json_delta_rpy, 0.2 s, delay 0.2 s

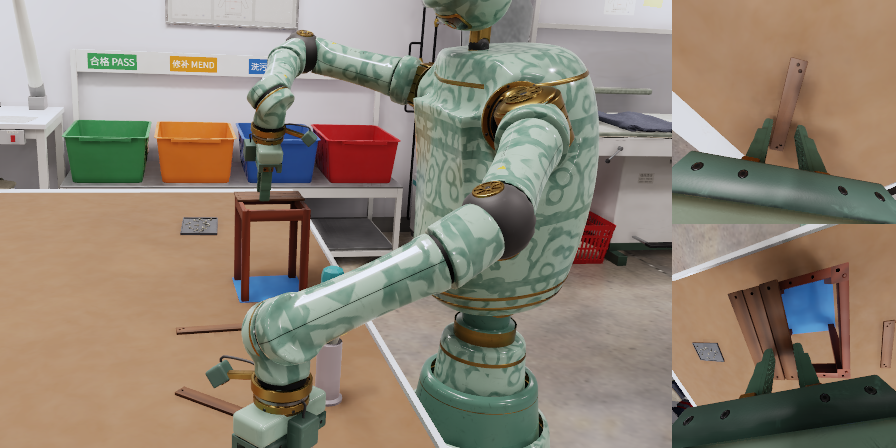R 443 -191 216, 2 -28 -96, -5 96 -28, 27. L 497 552 35, 0 0 -100, -77 -64 0, 32. Base. Camera 603 1286 588, -20 -94 -28, -98 20 5

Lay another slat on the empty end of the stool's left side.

{"right": {"position": {"x": -1.1, "y": -0.2, "z": 11.9}}, "left": {"position": {"x": 0.7, "y": 0.4, "z": -4.6}}}
